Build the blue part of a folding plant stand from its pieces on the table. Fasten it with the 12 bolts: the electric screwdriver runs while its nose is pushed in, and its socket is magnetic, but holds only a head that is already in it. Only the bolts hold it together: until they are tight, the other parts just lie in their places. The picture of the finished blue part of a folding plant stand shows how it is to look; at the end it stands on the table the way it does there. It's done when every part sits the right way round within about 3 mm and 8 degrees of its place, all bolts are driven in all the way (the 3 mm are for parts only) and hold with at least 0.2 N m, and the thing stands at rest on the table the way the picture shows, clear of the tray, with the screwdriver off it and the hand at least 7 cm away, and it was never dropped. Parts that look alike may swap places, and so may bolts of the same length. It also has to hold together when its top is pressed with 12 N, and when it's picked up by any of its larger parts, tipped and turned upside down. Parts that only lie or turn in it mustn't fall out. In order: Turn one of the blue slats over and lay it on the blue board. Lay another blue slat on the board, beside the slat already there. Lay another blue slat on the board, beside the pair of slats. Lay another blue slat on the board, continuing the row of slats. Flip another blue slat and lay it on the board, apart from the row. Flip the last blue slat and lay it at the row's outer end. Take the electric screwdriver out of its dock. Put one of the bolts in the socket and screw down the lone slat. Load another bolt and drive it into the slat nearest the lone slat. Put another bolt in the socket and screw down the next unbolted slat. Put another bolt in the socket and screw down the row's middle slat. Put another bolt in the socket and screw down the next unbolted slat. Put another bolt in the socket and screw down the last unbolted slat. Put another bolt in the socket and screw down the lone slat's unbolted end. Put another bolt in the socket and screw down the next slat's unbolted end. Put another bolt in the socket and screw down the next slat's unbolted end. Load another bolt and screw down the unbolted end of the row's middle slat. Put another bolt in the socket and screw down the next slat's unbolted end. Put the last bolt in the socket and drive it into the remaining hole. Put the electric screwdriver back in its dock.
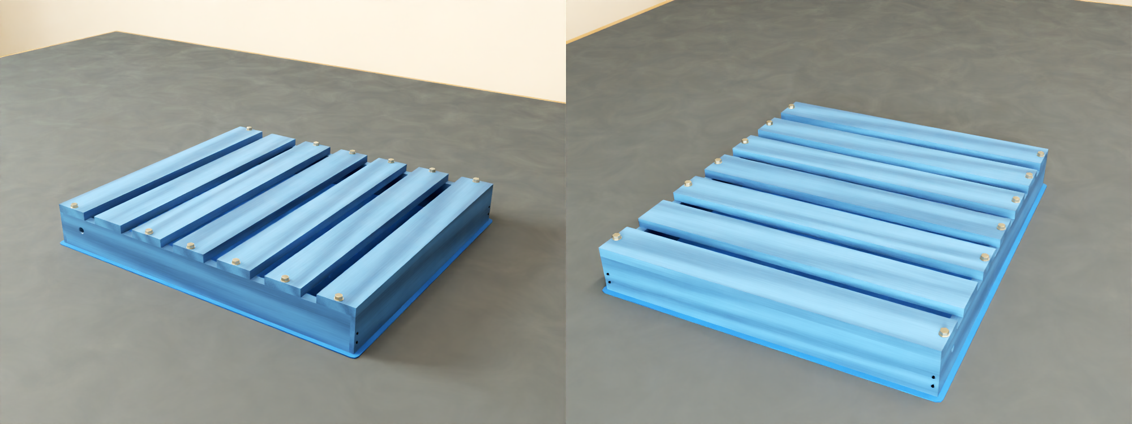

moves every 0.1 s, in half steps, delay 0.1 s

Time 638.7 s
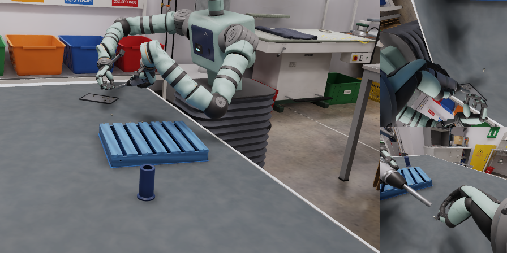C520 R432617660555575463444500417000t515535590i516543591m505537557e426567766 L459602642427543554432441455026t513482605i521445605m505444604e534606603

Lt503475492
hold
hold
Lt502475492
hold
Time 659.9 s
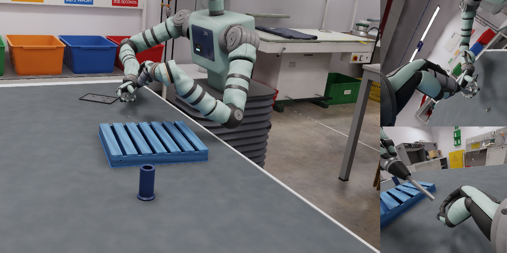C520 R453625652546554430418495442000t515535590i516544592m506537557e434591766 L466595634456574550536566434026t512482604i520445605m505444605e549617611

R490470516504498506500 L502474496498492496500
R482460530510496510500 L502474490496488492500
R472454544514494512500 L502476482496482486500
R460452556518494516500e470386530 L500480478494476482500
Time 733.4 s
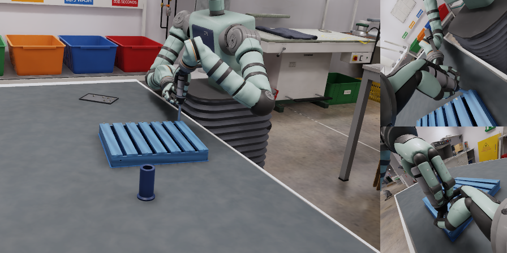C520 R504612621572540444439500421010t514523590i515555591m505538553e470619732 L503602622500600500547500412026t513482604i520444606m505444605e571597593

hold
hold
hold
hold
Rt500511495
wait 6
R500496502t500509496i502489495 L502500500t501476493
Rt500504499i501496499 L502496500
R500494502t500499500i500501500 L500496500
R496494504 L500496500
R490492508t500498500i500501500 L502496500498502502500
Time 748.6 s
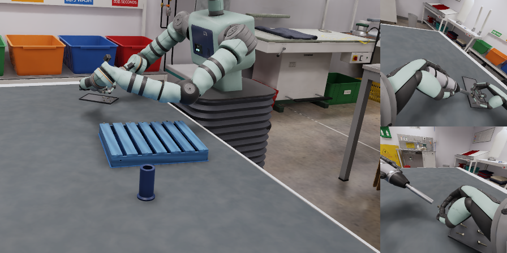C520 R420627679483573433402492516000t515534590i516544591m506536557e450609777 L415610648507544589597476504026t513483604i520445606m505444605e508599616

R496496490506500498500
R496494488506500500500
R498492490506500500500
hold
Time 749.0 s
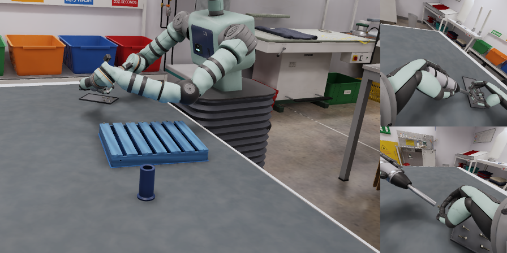C520 R419627676484576437402492516000t515534590i516544591m506536557e449609773 L415610648507544589597476504026t513483604i520445606m505444605e508599616

R502494498
hold
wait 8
R502496500
R502494496
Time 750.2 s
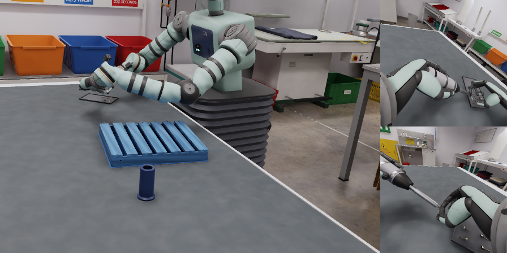C520 R419626676484576437402492516000t515534590i516544591m506536557e449609773 L415610648507544589597476504026t513483604i520445606m505444605e508599616

R502494494
R502494496
hold
R502498504t500502500
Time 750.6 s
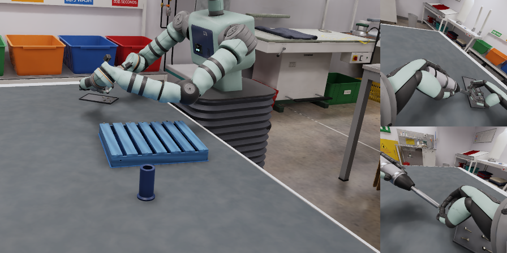C520 R419626675484576437402492516000t515534590i516544591m506536557e449609772 L415610648507544589597476504026t513483604i520445606m505444605e508599615

R502500508
R504502510
R504502512
R504502514e498494512
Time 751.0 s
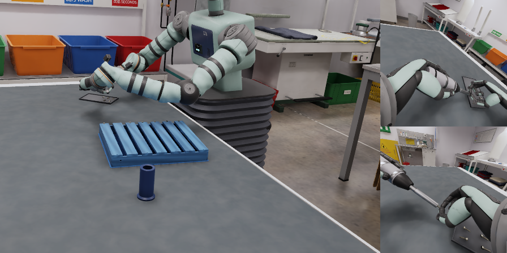C520 R419627676484576437402492516000t515534591i516544592m506536557e449609774 L415610648507544589597476505026t513483604i520445606m505444605e508599616

R504502512
R504498508t500502498
R506496506
R506496504t500502499
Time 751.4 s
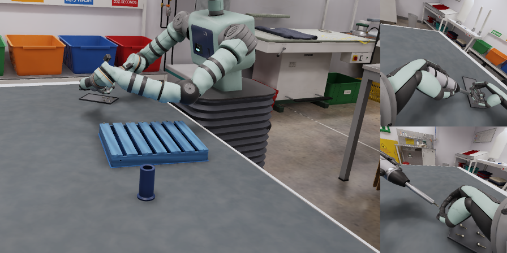C520 R420627679484576437402492516000t515535590i516543591m506536557e449609776 L415610648507544589597476504026t513483604i520445606m505444605e508599616

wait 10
Lt503474492
hold
hold
hold
hold
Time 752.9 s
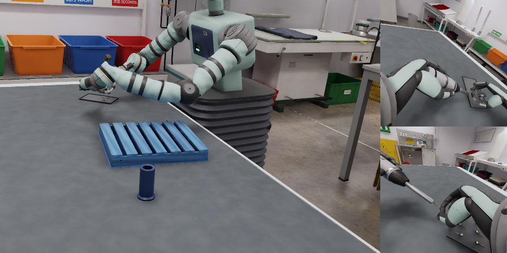C520 R420627679484576437402492516000t515535590i516543591m506536557e449609776 L415610648507544589597476504026t513483604i520445606m505444605e508599616

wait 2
R502496502 L504494498
R504498504498500500500 L504492494
R504496494496498500500t500497501i500503501 L504488486496502502500
R502492480494494498500t497487502i498514502m500500502 L504484478490504504500
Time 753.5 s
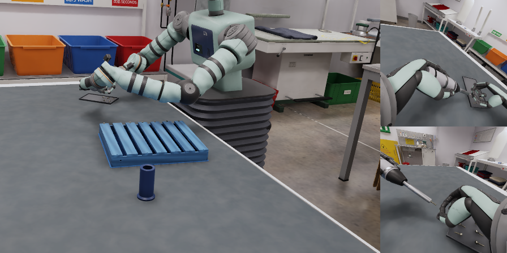C520 R421627679484575436401492515000t515535590i516544591m506536557e449609776 L415609646507545589597477504026t513483604i520445606m505444605e508598615

R502484458492488498500t498480502i498519501 L506480470484508506500
R502476438488484498500t498481500i498520499m500500505e476484464 L508476462480510508500
R505472424484482496500t499487500i498513499 L508472458476512510500
R505468416484480494500t500493498 L510472456472514512500
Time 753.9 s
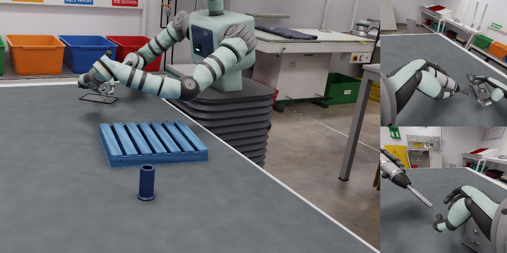C520 R421623665494570428400496505024t512514592i513566592m506536562e446607769 L416605638510559580599483500026t513483604i520445606m505444605e507593611

R505466414484480496500t500497499e476478444 L512472458470516512500
R503466414482480496500 L512470458470516512500
R503464416482480496500 L512470460472514512500
R503464416484480496500 L514472460472514512500
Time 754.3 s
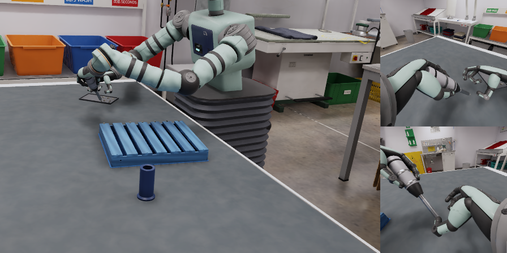C520 R422615643509559420401499488028t513511591i513568592m506536563e442602756 L419600627512578561599492491026t513483604i520445606m505444605e507587606

R503464412484480496500e484468436 L514472458472514512500
R501464412482482496500 L512472458472514512500
R501466412482482496500 L510472458470514512500e496482492
R503466412482480496500 L512472460470514512500
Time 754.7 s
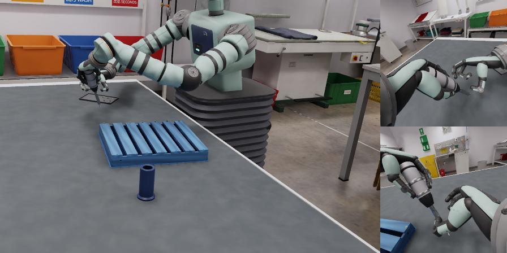C520 R422609625522550416403500475028t513511591i513568592m506536563e439596742 L421596618510589544598498482026t513483604i520445606m505444605e508582603

R503468420484482496500 L512472460472514512500
R504470432486486496500e502454438 L512472460472514512500
R504478452490490498500 L514474460470514512500
R502484472494492498500 L514474462470516512500
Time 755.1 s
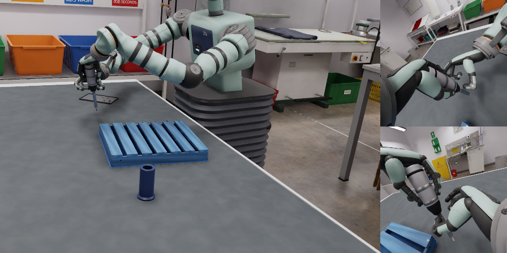C520 R423604610533541415407500464028t513511591i513568592m506536563e439587729 L424592607505597522596502471026t513483604i520445606m505444605e510579599

R500492488 L512476464474514512500
R500494498 L508476470478510510500
L508482480484508506500
L506486490490506504500
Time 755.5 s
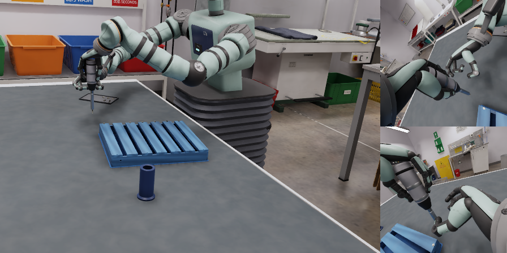C520 R423603608535540415407500462028t513511591i513568592m506536563e439585727 L426588599499600504593503462026t513483604i520445606m505444605e512576597

L504490496494502502500
hold
hold
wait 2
B500503500
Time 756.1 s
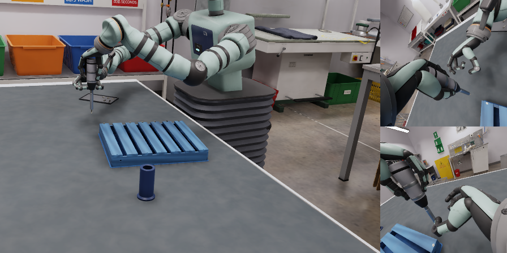C520 R423603608535540415407500462028t513511591i513568592m506536563e439585727 L426588598498600503592503462026t513483604i520445606m505444605e512576597

B500511500
B500523500
Lt502474492 B500535500
B500545500
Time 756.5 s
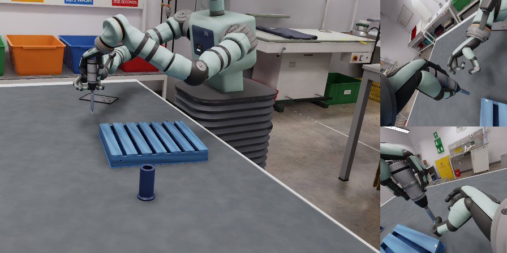C520 R425603603535539415407500463028t513511591i513568592m506536563e444585718 L428588593499600502592502462026t513483604i520445606m505444605e516576588

B500554500
B500559500
B500562500
B500563500
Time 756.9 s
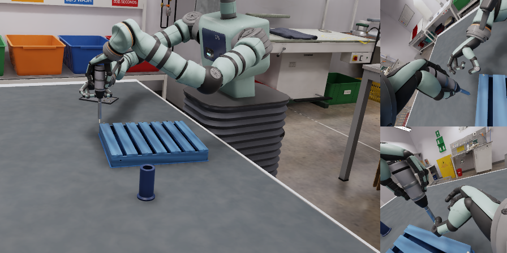C520 R437603580535540415407500462028t513511591i513568592m506536563e456585696 L440588570498600503592503462026t513483604i520445606m505444605e528576565

B500560500
B500556500
B500549501
B499540501
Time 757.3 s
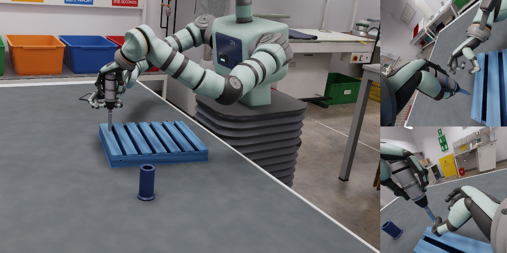C520 R450603556534540415407500463028t513511591i513568592m506536563e467585674 L453588547498600503592503462026t513483604i520445606m505444605e540576544

R500496508498500500500 B499530500
B500518500
hold
R498496508
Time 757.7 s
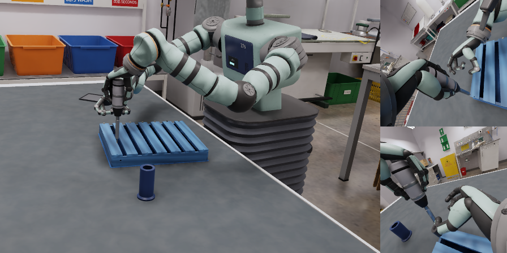C520 R455603546535540415407500462028t513511591i513568592m506536563e472586666 L458588537498600503592503462026t513483604i520445606m505444605e544576536

hold
hold
hold
hold
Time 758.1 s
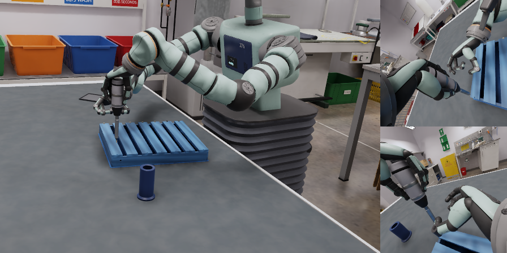C520 R455603547535539415407500462028t513511591i513568592m506536563e472586666 L458588538498600503592503462026t513483604i520445606m505444605e544576536

hold
hold
hold
hold
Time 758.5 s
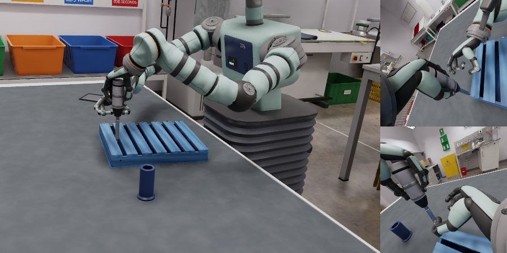C520 R455603547535539415407500462028t513511591i513568592m506536563e472586666 L458588537498600503592503462026t513483604i520445606m505444605e544576536

hold
hold
hold
hold
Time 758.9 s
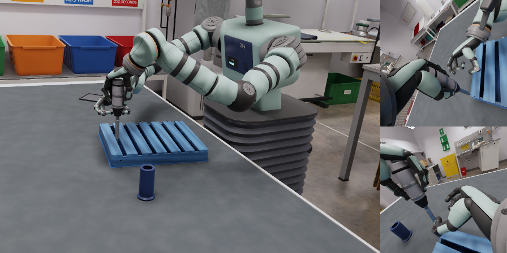C520 R455603547535539415407500462028t513511591i513568592m506536563e472586666 L458588537498600503592503462026t513483604i520445606m505444605e544576536

L502498504
R502496506 L502504504
R502498508 L502510506
L502514506m500511495
R502496506 L502514506
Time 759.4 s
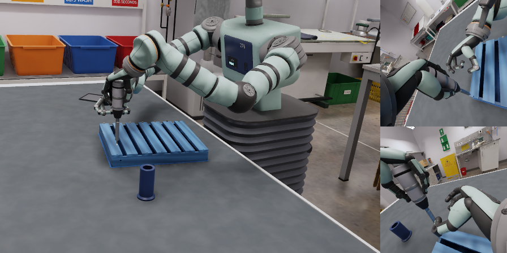C520 R455603547535539415407500462028t513511591i513568592m506536563e472586666 L458591538498600503592503462026t513483604i520445606m505444605e545578536

L502514506
L502508506
hold
hold
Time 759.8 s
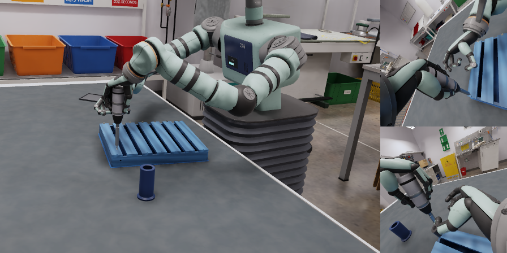C520 R455603548535539415407500462028t513511591i513568592m506536563e471586667 L458594538498600503592503462026t513483604i520445606m505444605e545580537

hold
hold
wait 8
L502496502
L502500502
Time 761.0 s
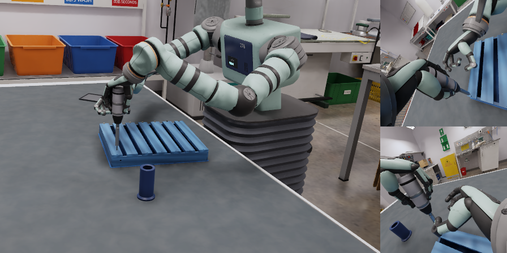C520 R455603548535539415407500462028t513511591i513568592m506536563e471586667 L458594538498600503592503462026t513483604i520445606m505444605e545580537

L502502500
L504504498
L504504500
L502504500
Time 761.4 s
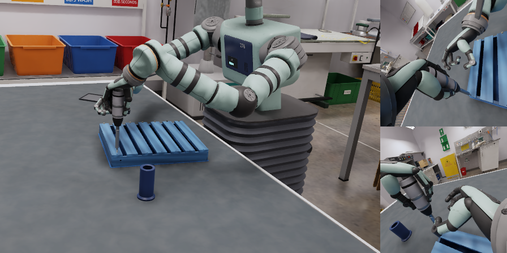C520 R455603548535539415407500462028t513511591i513568592m506536563e471586667 L458597537498600503592503462026t513483604i520445606m505444605e546581537

hold
L502496502
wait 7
L502496504
L502500506
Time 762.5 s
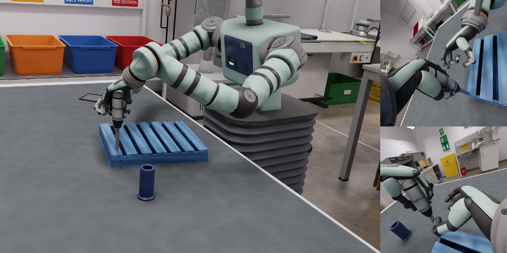C520 R455603548535539415407500462028t513511591i513568592m506536563e471586667 L458597537498600503592503462026t513483604i520445606m505444605e546581537

L500500504
L502498502
L502496502
hold
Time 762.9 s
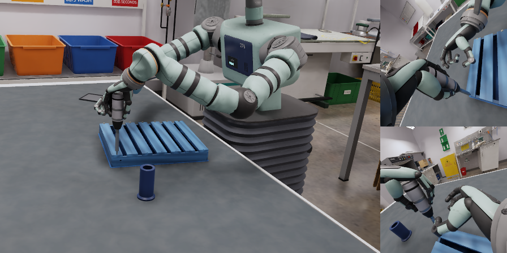C520 R455603548535539415407500462028t513511591i513568592m506536563e471586667 L458598537498600503592503462026t513483604i520445606m505444605e546582537

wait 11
R504498502
R506500496
R508502490 L502496504
R512508480 L504498504498500502500
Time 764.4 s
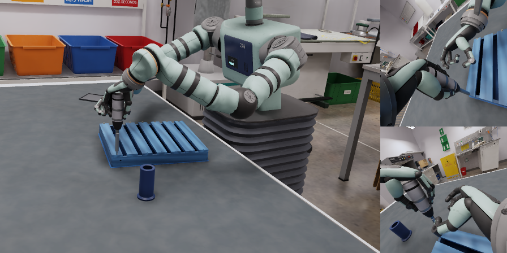C520 R455604546535539415407500462028t513511591i513568592m506536563e472586665 L458598537498600503592503462026t513483604i520445606m505444605e546582537

R516512470 L504500504
R518512468
R516512470 L502498502
R512510478 L502498504
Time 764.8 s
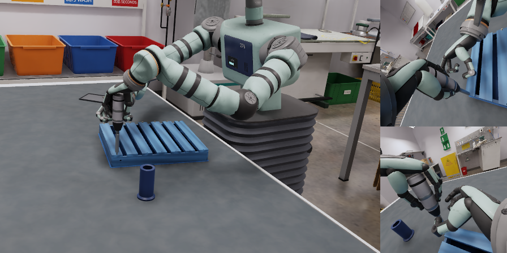C520 R458607539535539415407500462028t513511591i513568592m506536563e478586657 L458599537498600502592503462026t513483604i520445606m505444605e547583537

R510506486 L502498504
R508500492
R506498496
hold
